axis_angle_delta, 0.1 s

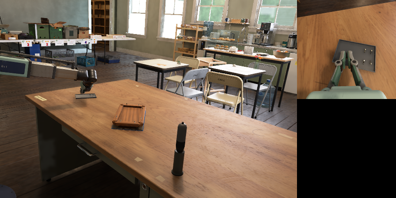R 746 43 50, 14 74 -66, 98 -18 0, 6. Base. Camera -148 -1502 578, 68 66 -31, 71 -70 6

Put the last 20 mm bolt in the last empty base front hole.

position: 0.6 -6.4 1.5; rotation: -0.98 0.20 0.00 13.0; gripper: 0.0
